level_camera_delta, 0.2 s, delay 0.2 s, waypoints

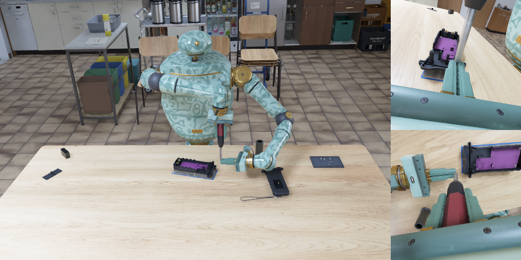R 84 860 1498, 0 100 3, -99 0 14, 30. L 95 1006 1497, -94 16 31, 31 0 95, 2. Base. Camera 1078, -2 48 87, 100 4 0

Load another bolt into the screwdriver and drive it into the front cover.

R500501500500501500470 L499499500500500499513 B500500499
